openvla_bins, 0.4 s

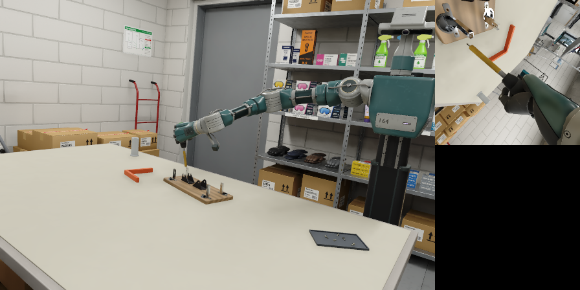R -177 -36 1510, -40 4 91, -86 32 -40, 0, tips 35 64 103, 20 38 68, 5 36 68, -9 32 65, -21 30 63. Base. Camera 420, 9 -98 -18

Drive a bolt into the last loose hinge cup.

127 148 134 124 136 125 1 128 128 128 128 128 128 128 128 128 128 128 128 128 128 128 128 128 128
